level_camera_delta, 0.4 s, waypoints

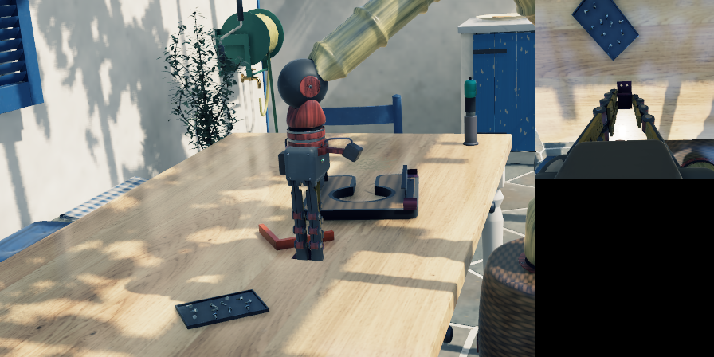R 42 473 1282, 0 100 -1, 35 1 94, 29. Base. Camera 591, -2 26 96, 100 8 0

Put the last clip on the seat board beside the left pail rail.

R502488665501547500471
